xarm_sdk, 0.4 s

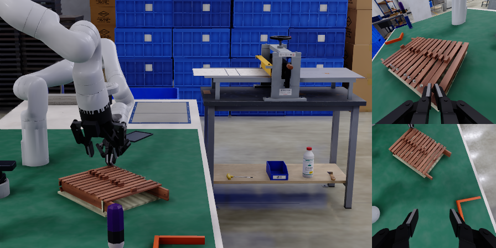R 403 -349 254, 8 38 -92, 98 -20 0, 60. L 361 150 72, -8 -83 -56, -95 23 -21, 9. Camera 584 -1731 669, 2 97 -24, 100 -2 0
right.set_servo_cartesian([402.6, -348.5, 254.4, 179.7, -22.9, 78.4])
right.set_gripper_position(598)
left.set_servo_cartesian([361.3, 150.2, 72.4, -159.1, -53.3, -120.8])
left.set_gripper_position(93)

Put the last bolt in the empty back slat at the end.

right.set_servo_cartesian([399.1, -336.5, 245.0, 179.8, -24.3, 80.6])
left.set_servo_cartesian([362.1, 152.0, 71.7, -160.5, -55.9, -118.1])
left.set_gripper_position(82)
